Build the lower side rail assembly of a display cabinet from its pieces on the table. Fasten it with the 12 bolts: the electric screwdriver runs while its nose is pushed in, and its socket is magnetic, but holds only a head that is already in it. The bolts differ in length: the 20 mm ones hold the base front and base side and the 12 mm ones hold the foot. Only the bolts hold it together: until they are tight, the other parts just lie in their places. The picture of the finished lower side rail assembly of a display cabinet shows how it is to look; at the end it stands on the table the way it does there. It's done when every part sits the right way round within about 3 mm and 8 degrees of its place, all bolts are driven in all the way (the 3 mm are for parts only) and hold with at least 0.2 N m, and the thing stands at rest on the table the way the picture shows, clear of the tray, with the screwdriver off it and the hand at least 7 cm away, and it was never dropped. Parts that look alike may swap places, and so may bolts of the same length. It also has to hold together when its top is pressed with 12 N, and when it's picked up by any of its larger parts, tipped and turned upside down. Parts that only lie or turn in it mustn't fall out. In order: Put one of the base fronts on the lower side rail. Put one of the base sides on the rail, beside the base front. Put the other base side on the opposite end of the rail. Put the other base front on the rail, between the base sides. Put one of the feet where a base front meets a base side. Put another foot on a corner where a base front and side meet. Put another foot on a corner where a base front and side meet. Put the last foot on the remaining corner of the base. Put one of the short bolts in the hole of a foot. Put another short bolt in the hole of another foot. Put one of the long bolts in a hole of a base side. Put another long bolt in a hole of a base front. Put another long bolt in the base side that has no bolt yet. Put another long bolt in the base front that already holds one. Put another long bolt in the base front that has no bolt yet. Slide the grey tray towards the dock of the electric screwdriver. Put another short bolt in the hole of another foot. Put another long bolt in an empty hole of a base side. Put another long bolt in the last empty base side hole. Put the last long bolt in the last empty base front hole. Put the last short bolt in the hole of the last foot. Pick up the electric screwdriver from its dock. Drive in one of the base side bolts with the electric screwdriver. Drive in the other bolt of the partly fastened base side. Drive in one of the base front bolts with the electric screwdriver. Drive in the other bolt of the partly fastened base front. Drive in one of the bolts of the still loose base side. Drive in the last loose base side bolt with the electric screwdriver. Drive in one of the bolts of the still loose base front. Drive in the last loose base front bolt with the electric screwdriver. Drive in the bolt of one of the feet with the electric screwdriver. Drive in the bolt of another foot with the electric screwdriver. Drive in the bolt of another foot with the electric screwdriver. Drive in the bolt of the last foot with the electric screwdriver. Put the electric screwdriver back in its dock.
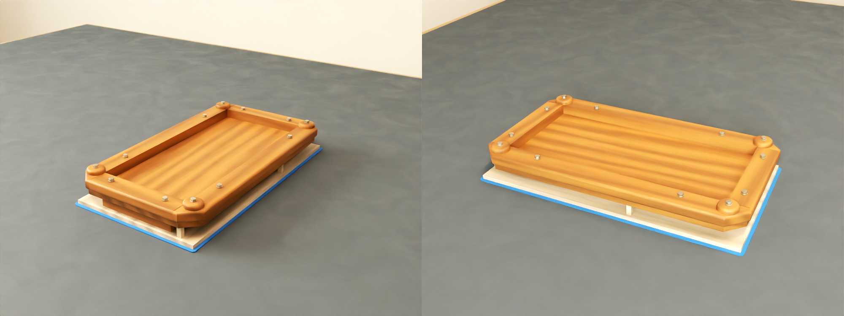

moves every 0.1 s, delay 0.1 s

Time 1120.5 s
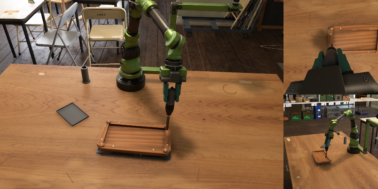C537 R532649442498595468400496495035e496577529

R505497523499500501500
R503498514
R501500507
R501501503
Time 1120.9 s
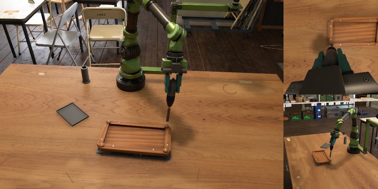C537 R533649451496594467400494495035e494576534

hold
hold
R500499500499500500500
hold
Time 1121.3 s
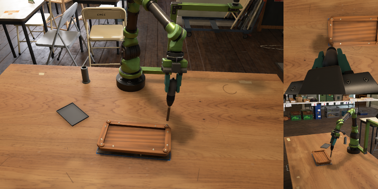C537 R533649452496594467400494495035e494576534

hold
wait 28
R501501501500500501500
R502504503
R503506504499500502500
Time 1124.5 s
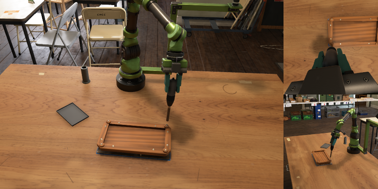C537 R533650452496594466400493495035e494576534

R503506502498500502500
R503506501499500502500
R502506501500500502500
R501505501499500502500
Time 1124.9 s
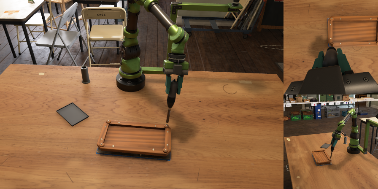C537 R535653453493593465401491495035e495576533

R501504500
R500502500
R500501500
hold
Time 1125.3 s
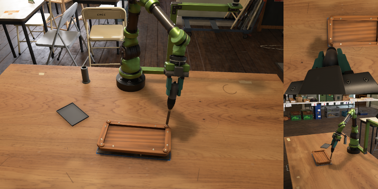C537 R535655453492593464401489495035e496576533

hold
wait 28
R500500500
hold
R500501500
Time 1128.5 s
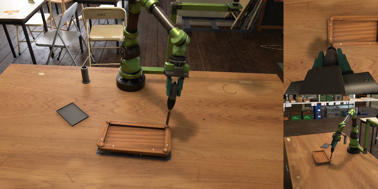C537 R535655453492593464401489495035e496576533

hold
R499500499501500499500
R498499497502500499500
R497499495503500498500
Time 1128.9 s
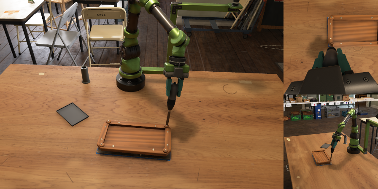C537 R535656453493593465401490495035e496576532

R495499493504500497500
R494499492504500496500
R494499492504500497500
R494499492504500497500
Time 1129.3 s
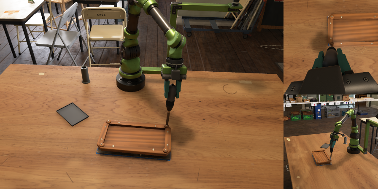C537 R532655449498596473400496494035e496577529

R495499493504500497500
R497499495503500498500
R498499497502500499500
hold
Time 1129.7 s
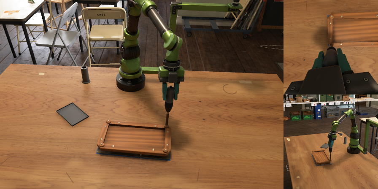C537 R531655447501598478400500494035e496577526

hold
hold
hold
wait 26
R499499500
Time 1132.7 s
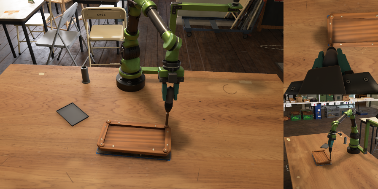C537 R531655447501598478400500494035e496577526

R499500500
hold
R500500499
R500501498
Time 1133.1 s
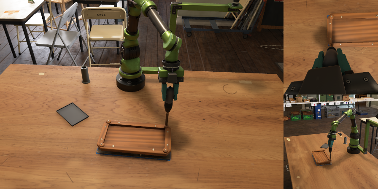C537 R531655447501598478400500494035e496578526

R501501499
R502501501
R501501502
R500501503
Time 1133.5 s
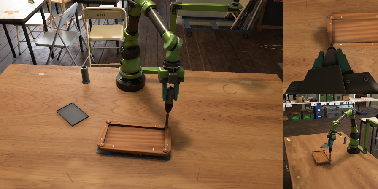C537 R531655447501597478400499494035e496578526

R499500502
R498500501
R498500500
R498500499
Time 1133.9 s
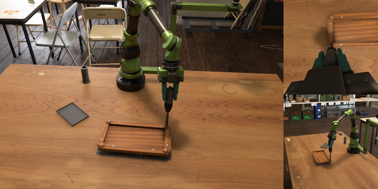C537 R530655447502597477400500494035e496577526

R499500498
R500500498
R501500500
hold
